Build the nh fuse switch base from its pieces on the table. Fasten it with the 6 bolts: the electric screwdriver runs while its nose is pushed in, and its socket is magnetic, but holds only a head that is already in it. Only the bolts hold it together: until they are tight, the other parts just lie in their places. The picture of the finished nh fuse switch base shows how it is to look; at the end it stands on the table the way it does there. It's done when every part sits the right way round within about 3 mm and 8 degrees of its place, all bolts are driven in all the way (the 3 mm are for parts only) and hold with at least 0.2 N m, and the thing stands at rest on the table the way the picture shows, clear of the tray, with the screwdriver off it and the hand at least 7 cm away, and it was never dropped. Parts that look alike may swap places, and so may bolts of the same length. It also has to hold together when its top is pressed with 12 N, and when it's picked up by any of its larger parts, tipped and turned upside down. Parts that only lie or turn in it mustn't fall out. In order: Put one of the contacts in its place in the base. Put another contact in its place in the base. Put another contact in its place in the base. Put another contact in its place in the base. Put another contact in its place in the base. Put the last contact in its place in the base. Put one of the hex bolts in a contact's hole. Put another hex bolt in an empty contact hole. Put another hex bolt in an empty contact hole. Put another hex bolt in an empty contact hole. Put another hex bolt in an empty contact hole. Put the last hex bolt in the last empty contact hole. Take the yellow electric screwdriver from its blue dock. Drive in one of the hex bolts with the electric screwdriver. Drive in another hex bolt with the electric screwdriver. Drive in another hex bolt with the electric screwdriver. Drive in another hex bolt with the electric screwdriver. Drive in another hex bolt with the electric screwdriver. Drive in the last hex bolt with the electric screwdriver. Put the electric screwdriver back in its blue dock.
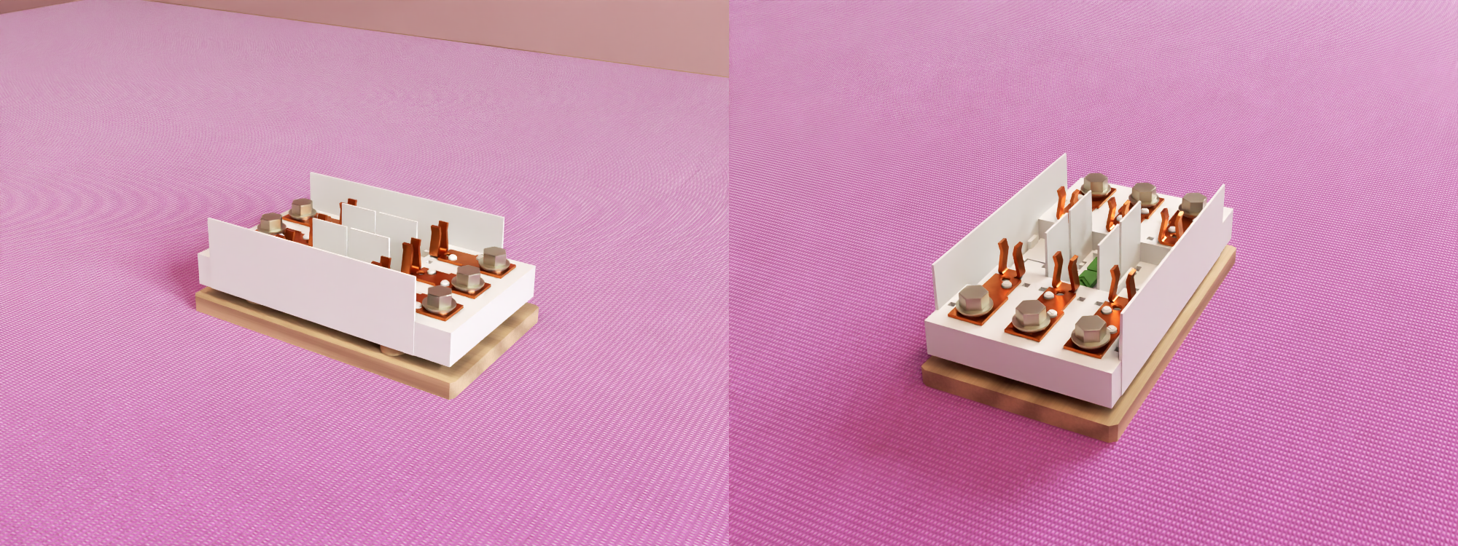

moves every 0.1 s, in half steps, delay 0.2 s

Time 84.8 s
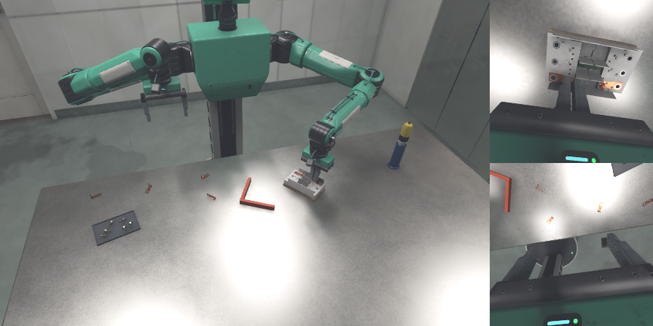C541 R442656488500600501403500475110e362641514 L572728488500600500423500564004e629662561

L500504502
hold
L502506502
L502508504
L500498502
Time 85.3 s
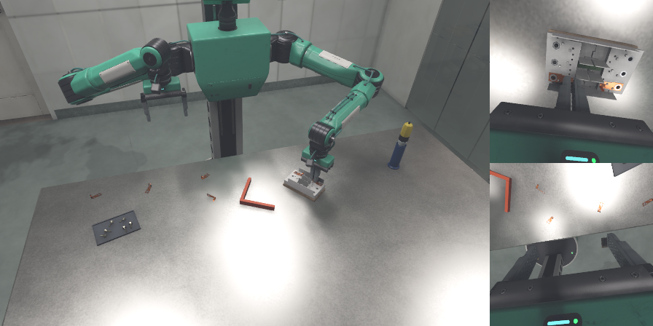C541 R442656488500600500403500475110e362641514 L572728488501600500423500564004e629663561

L500498502500500500500
hold
hold
hold
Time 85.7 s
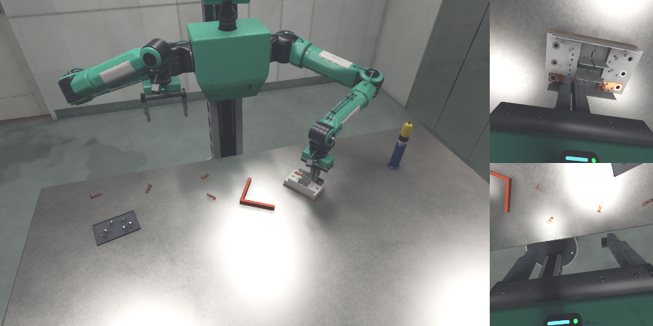C541 R442656488500600501403500475110e362641514 L572728488500600500423500564004e629663561

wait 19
L502500502
hold
hold
L502500502
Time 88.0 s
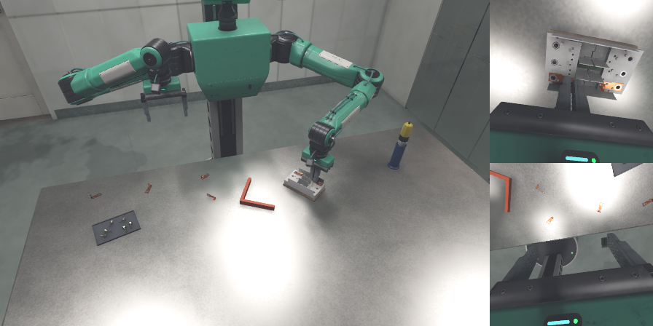C541 R442656488500600500403500475110e362641514 L572728488500600500423500564004e629663561

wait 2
L502500502
hold
L500502502
L500504502
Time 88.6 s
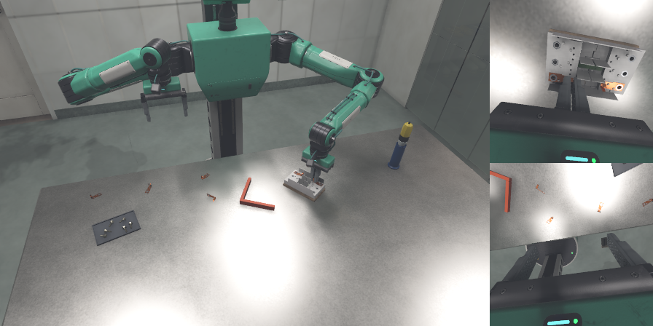C541 R442656488500600501403500475110e362641514 L573729488500600500423500564004e629663561

hold
L500498502
hold
hold
hold
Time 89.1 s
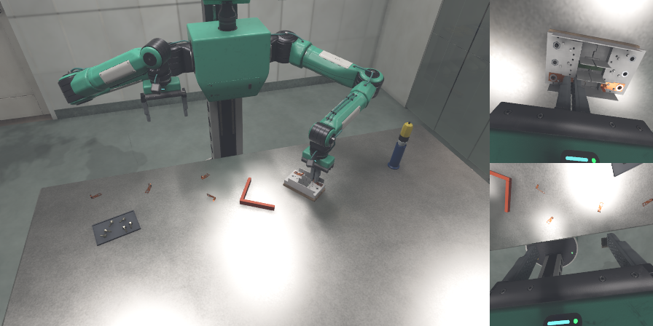C541 R442656488500600501403500475110e362641514 L573729488500600500423500564004e629663561

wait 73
L500498502500500500515
L500498502500500500507
hold
hold
